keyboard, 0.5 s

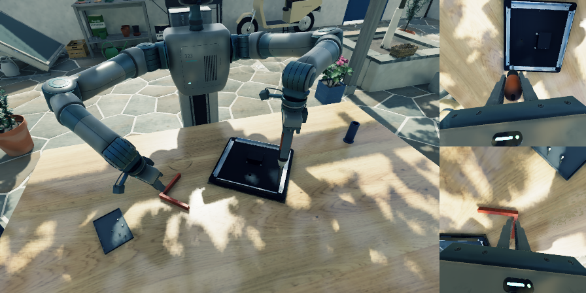R -239 672 571, 18 93 32, -87 0 49, 11. L 202 526 598, 0 100 0, 16 0 99, 36. Base. Camera 743, -2 64 76, 100 3 0

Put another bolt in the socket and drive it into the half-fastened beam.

R> a94 f8 s52 k13 q6 j6 L> d4 f20 s4 x36
